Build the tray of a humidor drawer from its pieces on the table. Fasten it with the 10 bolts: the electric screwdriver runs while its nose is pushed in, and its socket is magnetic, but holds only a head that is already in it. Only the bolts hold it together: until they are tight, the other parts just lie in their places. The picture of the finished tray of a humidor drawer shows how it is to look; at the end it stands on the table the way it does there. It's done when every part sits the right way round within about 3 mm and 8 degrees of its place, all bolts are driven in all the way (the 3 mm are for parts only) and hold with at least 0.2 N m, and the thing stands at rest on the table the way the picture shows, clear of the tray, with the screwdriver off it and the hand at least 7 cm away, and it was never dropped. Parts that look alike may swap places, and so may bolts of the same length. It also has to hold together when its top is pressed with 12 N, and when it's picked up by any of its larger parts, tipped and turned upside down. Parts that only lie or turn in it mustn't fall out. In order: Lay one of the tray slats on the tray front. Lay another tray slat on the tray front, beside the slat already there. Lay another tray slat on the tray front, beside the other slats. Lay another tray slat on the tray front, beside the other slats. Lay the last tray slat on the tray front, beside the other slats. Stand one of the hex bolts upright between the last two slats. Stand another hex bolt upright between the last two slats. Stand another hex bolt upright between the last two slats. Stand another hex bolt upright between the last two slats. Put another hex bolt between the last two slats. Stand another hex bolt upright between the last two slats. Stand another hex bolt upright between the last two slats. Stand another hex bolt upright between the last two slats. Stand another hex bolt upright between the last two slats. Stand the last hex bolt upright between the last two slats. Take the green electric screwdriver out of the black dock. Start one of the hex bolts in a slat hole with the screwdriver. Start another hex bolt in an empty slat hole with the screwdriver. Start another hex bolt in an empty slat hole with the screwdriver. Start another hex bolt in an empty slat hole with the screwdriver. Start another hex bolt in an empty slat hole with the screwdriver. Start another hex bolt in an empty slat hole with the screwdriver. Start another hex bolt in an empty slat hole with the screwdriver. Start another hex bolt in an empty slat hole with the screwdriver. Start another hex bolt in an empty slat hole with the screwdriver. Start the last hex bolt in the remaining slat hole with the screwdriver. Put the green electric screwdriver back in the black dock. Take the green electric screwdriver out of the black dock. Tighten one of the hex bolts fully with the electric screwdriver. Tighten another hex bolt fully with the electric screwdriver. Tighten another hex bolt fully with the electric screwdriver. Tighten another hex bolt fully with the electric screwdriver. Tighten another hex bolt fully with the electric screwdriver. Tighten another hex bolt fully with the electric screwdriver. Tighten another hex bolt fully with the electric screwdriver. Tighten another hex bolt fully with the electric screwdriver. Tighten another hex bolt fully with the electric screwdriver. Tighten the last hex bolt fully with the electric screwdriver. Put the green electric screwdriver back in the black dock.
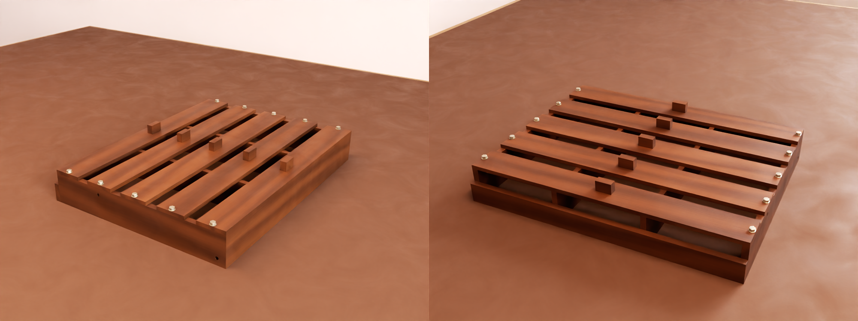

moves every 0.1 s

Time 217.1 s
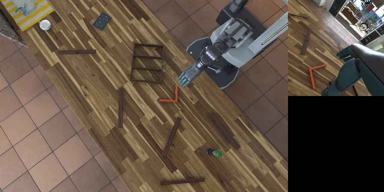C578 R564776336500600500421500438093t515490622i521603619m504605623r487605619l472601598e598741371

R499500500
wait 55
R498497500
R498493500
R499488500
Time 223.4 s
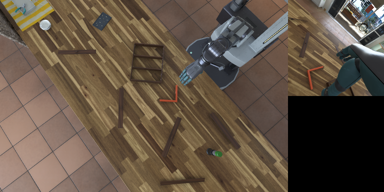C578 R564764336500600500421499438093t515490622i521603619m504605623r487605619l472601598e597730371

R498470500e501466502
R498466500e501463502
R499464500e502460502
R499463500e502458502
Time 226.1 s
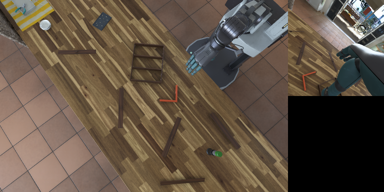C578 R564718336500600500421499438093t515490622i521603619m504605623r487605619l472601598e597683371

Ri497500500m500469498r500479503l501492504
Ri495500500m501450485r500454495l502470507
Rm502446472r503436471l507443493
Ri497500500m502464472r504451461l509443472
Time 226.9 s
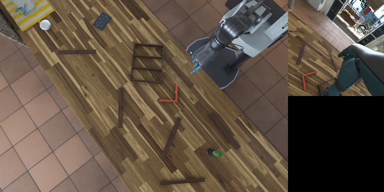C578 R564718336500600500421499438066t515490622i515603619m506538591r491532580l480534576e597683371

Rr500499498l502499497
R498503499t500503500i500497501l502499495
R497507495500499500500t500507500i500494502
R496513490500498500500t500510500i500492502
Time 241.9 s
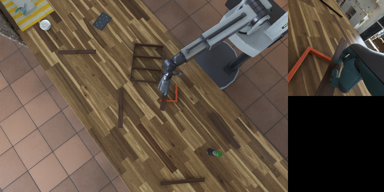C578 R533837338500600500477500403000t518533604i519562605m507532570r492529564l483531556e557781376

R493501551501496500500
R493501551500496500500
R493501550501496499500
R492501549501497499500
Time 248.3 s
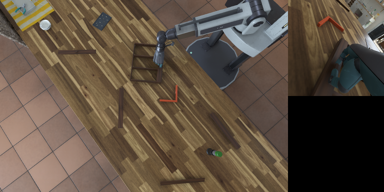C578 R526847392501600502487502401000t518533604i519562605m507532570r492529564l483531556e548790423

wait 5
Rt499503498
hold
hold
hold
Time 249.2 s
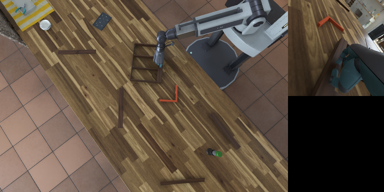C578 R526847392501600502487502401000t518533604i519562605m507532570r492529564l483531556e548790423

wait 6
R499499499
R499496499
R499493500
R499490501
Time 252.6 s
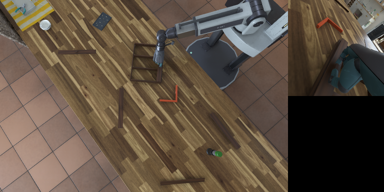C578 R525844392501600502487502401000t518533604i519562605m507532570r492529564l483531556e548787423

hold
Ri501495497
hold
hold
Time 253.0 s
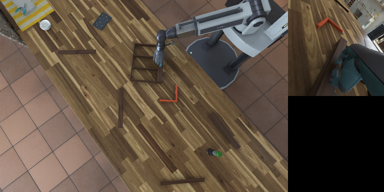C578 R525844392501600502487502401000t517533604i519562604m507532570r492529564l483531556e548787423

hold
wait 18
R500501499500499500500t501503498
hold
R499501499
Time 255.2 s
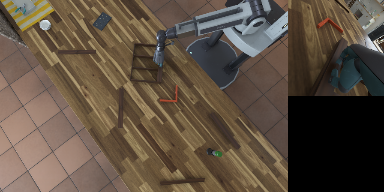C578 R526845392501600502488502401000t518533604i519562604m507532570r492529564l483531556e548788423

R499502499
hold
Ri500496498
R500501500500499500500
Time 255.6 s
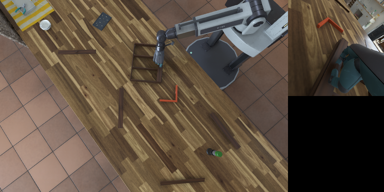C578 R525845392501600502488502401000t518533604i519562604m507532570r492529564l483531556e548788423

hold
hold
R499501500
R499502499
R500502499
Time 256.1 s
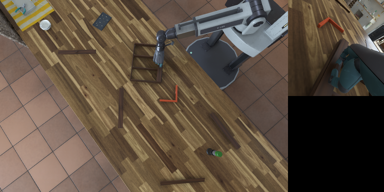C578 R525846392501600502489502401000t518533604i518562604m507532570r492529564l483531556e548789423

R500503500
R500503500
R500503500
hold
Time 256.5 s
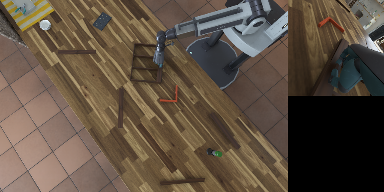C578 R526847392501600502489502401000t518533604i518562604m507532570r492529564l483531556e548790423

Rt499504497
hold
hold
R499500499t500503498i501495498
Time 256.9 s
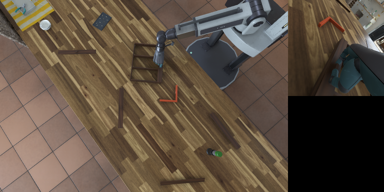C578 R526847392501600502489502401000t517534604i518562604m507532570r492529564l483531556e548790423

hold
hold
hold
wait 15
Rt500502499i500497499
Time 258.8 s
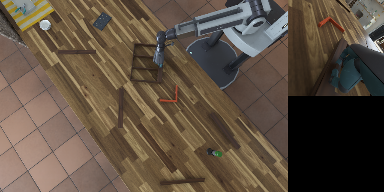C578 R526847392501600502489502401000t517534604i518562604m507532570r492529564l483531556e548790423

Rt500501500i500499500r500500499
Rt500499500i500501500r500499500
Rr499500500
Rt500499500i500501500r500501500
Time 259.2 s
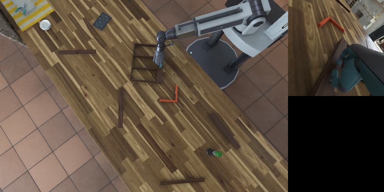C578 R526847392501600502489502401001t517532604i518564605m507532570r492528565l483531557e548790423

Rt500498500i500501500r500501500
Rt500495501i500504500
Rt500496500m500500504r500500503l500500502
Ri499502500m500502510l500499506
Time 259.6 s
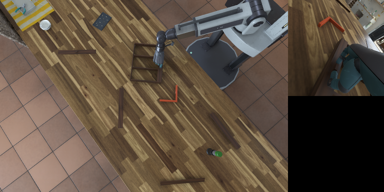C578 R526847392501600502489502401007t518528605i518567605m507532572r492529566l483531558e548790423

Rm500502511r499501510l499500508
Rt499498499i499502500m500502510
R500499500t500497499i500503500m500501503l500501504
R500495499t500498500m499501503r500501504l500502506
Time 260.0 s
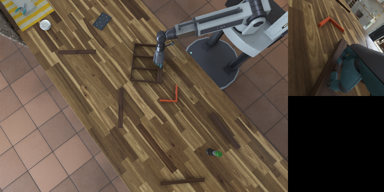C578 R526847392501600502489502401012t517526603i517570605m507534582r491530575l483531565e548789423

R499489499i500501500m499501503r500501503
R499484500i500499500m500502504
R499481500t500503499i500496499m500501501r500500499l500500501
R499483500t500505498i500494498m500498496r500499496l501499496
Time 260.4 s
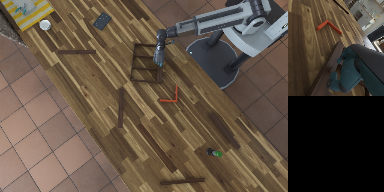C578 R526840392501600502489502401010t517527604i518568605m506536585r491531578l482532569e548784423

R499490500t500505498m500498496
Rt500499501i500502501m500501503r500500501l500500502
Rm500501503
Rm500501503
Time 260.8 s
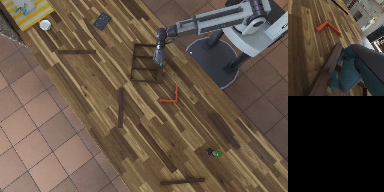C578 R526838392501600502489502401010t517527604i518568605m506535585r491531578l482532570e548782423

Rm500501502
Rl500501501
Rm500501501
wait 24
Ri499501502
Rt501496505i498507508
Rt501484515i498521514
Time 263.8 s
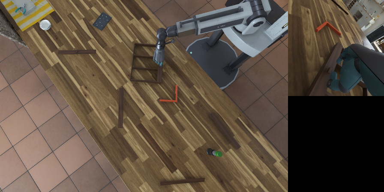C578 R526838392501600502489502401016t518524607i516573611m506536587r491531579l482532570e548782423

Rt496471517i497529511
Rt497473512i500526504
Rt498480504
Rt502490500
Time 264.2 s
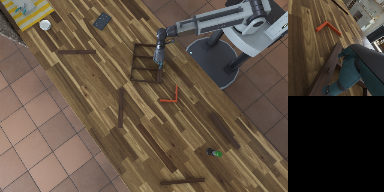C578 R526838392501600502489502401061t516494623i515603619m506536587r491531579l482532570e548782423

Rt502494499
Rt499497499
hold
hold
R500498500t499504500i500498501
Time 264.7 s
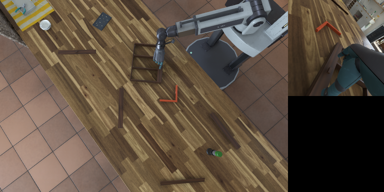C578 R526838392501600502489502401065t515490622i516603618m506536587r491531579l482532570e548782423

R500492499t500507500i500495501
R501487496t500510500i500492502
R505484488500501500500t500511500i500492502
R510485478500503500500t500511500
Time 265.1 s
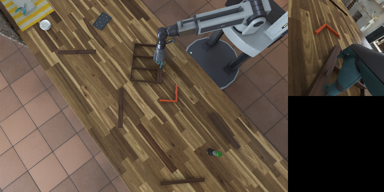C578 R527833390501600502489502401051t515500622i516596621m506536587r491531579l482532570e549778421

R515489467500505500500t500511500i500496501
R519492459500506500500t500510500i500495501
R522495456499507500500t500508500i500495501
R524497456499507500500t500506500i499494501
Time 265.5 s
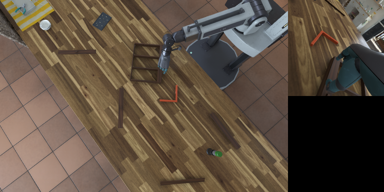C578 R534829374501600502480502402035t515513622i516590622m506536587r491531579l482532570e559775408

R524496455499507500500i499492501
R524495455499507500500t500503500i500491501
R525496456499507500500t500503500i500489500
R526496456499507500500t500504500i500489500
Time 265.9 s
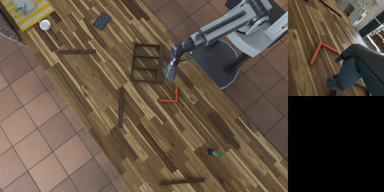C578 R545827355501600501470502405025t515517622i515579623m506536587r491531579l482532570e571773393

R526497457499507500500t500505500i500490500
R527497458499507500500t500505500i500496500
R527498459499507500500t500499500i500498500
R528499460499507500500t501510497i502485497m500499498r500500497l500500499
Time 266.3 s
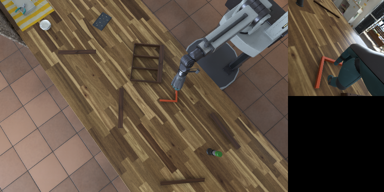C578 R557826337501600501460501408017t515522622i515571623m506536587r491531579l482532570e583772378

R528500461500507500500t502523492i504473493m500498496r500499496l501499496
R529500461500507500500t502524492i503475492m500498496r500499496
R531501462499507500500t501513496i501488496m500498496r500499496l502499496
R533502462499507500500t498487505i497520505m500502503r500501503l500500504
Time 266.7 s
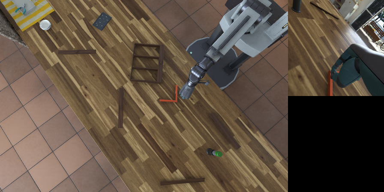C578 R570826320501600501451501413000t516539617i518550618m506534583r492530575l483531566e596772364

R533502463499507500500t499486505r500501503l500500504
R532501464499507500500l499501505
R535502466500507500500l500501502
R538504468500507500500l500501501
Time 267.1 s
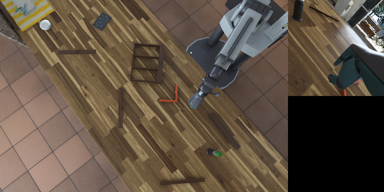C578 R585827305501600500442501419012t515526622i515569623m506537586r492531578l482532570e610773350

R539506470499507500500
R538506471499507500500
R538504470500507500500
R539503470500506499500
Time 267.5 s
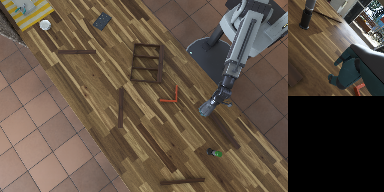C578 R602829292500600500433500425013t515525622i515569623m506537587r492531578l482532570e626775338

R539505470499506499500
R539507470499507500500
R539508470500507500500
R539507472500507500500
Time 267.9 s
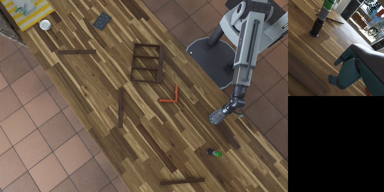C578 R619832279500600500426500432013t515525622i515569623m506537587r492531578l482532570e641777325

R539506473500506500500
R537507475500506499500
R529511481500505499500
R520514487500503500500
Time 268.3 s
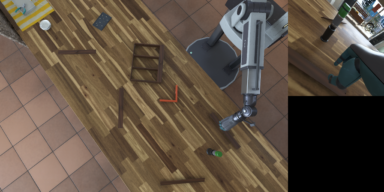C578 R634836268500600500420500439013t515525622i515569623m506537587r492531578l482532570e655781313

R510514493
R502511498
R499506500
hold
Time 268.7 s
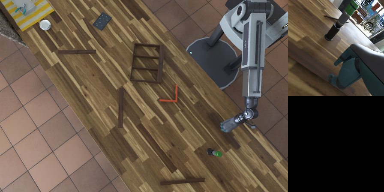C578 R637840267500600500420500440013t515525622i515569623m506537587r492531578l482532570e658785311

hold
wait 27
R498501500
R497505500
R496509500500501499500
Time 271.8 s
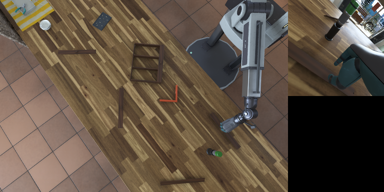C578 R637841267500600500420500440013t515525622i515569623m506537587r492531578l482532570e658786311

R496511499
R497512499
R498512500
R499510500
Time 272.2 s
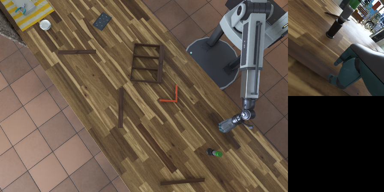C578 R636847266501600500420501441013t515525622i515569623m506537587r492531578l482532570e657790310

R499506500
hold
hold
Rt500503500i500498500
Rt500505499i501494499m500499499r500500499
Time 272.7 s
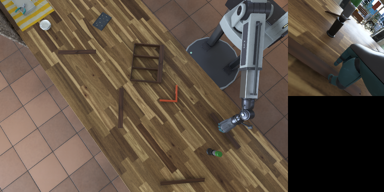C578 R636848266501600500420501441013t515525622i515569623m506537587r492531578l482532570e657791310

R500500501t500502500i500499500m500499500r499500500
R500502501
R500504501i500502500m500500501
R499505501
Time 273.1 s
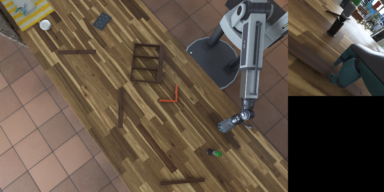C578 R637849267501600500419501441009t515527622i515567623m506536587r491531578l482532570e657792310

R500504502t500498500i500502500r500500499
R502504503
R505504504t500497500i500503500
R506504504
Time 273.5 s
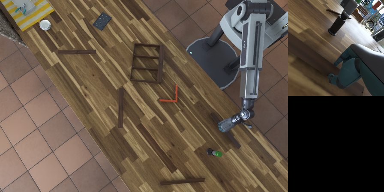C578 R638851268501600500419501441012t515525622i515569623m506536587r491531578l482532570e658794311

R506504504t500502500i500499500
R505502504t500504499i500499500m500500499
R504500504t500506499i500498500m500499497r501499496l501500498
R503497504i500498500m500498496l501499497
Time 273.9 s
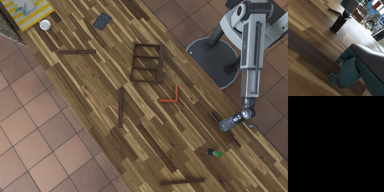C578 R641852269501600500420501441009t515528621i515569623m507536586r491531578l482532569e661794313

R503496504m500498496r500499496l501499496
R503495504t500502500i500498500m500499496r500499496l501500497
R502495503t500502500i500498500m500499497r500499496
R502496502t500503500i500497500m500500497r500499496l501500498
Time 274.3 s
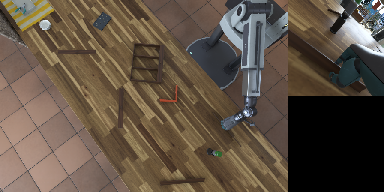C578 R642850271501600500420501441004t515531621i515566623m507534581r492530573l483531565e662793314

R502498502t500503500i500497500
R502500503t500504500i500497500m500500498
R503500504i500497499r500500498
R504500504t500504499i500497499
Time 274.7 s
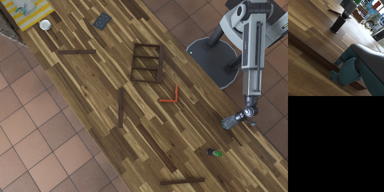C578 R644850272501600500419501441000t515535621i516563622m507534579r492529571l483531563e663792316

R504500504i500497500
R504502504
R504503503
R503504502t500495502i500502501m500501504r500501503l500501504
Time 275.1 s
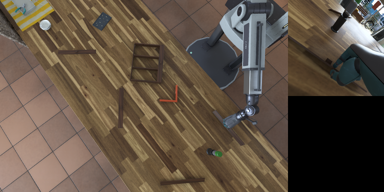C578 R646850274501600500420501441000t515538620i516560622m507534578r492530571l483531563e665793317

R502504502t500493502i500504501m500503508
R501505501t500489501i499508501r499501503
R499504500t500497500i499503500r499501503l500501502
R499503501t500497500i499503500r500501503l500501502
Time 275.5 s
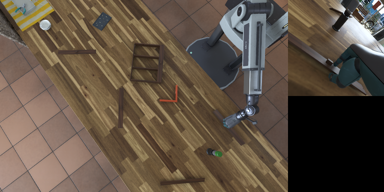C578 R647852274501600500420501441008t515528622i515567623m507537586r491531575l482532567e666795317

R500501502l500501502
R501500502t500496500i500505500r500500502l500500502
R501499501t500493500i500508500l500500503
Rt500490500i500511500
